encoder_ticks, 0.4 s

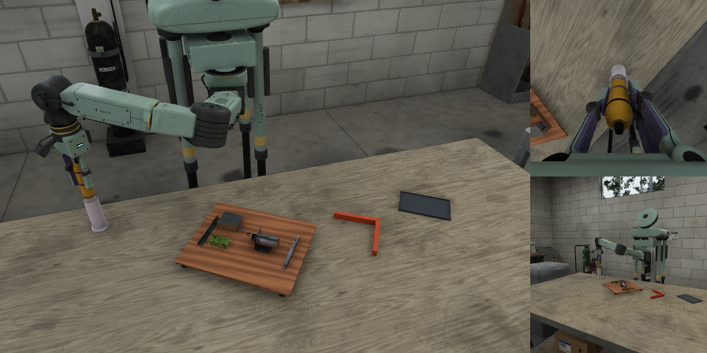R joints 12 103 76 99 74 101 -60, 444 -442 173, 0 0 -100, -81 -59 0, 29. Torso joints 591. Base. Camera 1392 -207 779, -78 22 -58, 28 96 -1
2190,3224,2917,3174,2895,3197,1361,29,591,0,0,2048

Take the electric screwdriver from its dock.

2200,3260,2888,3134,2861,3229,1373,0,591,0,0,2048
